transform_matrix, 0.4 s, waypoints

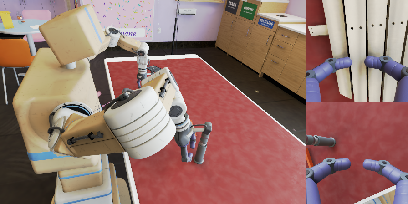R 402 -291 237, 42 0 -91, -55 -80 -25, 18, tips 0 -18 130, 0 17 131. L 412 487 21, 0 1 -100, 24 -97 -1, 18, tips 0 19 130, 0 -15 131. Base. Camera 112 -711 758, 26 79 -56, 96 -27 6
right matrix: 0.725 -0.548 0.416 0.402 -0.603 -0.798 -0.001 -0.291 0.332 -0.251 -0.909 0.237; gripper: 0.018; thumb: 0.000 -0.018 0.130; index: 0.000 0.017 0.131
left matrix: 0.971 0.241 0.002 0.412 0.241 -0.971 0.013 0.487 0.005 -0.012 -1.000 0.021; gripper: 0.018; thumb: 0.000 0.019 0.130; index: 0.000 -0.015 0.131
base: 0.000 0.000 0.000

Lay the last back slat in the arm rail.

right matrix: 0.724 -0.550 0.415 0.402 -0.606 -0.795 0.003 -0.291 0.329 -0.254 -0.910 0.237; index: 0.000 0.016 0.131
left matrix: 0.971 0.240 0.007 0.413 0.240 -0.971 0.016 0.486 0.011 -0.014 -1.000 0.017; gripper: 0.003; thumb: 0.000 0.012 0.126; index: 0.000 -0.002 0.124
base: 0.000 0.000 -0.001
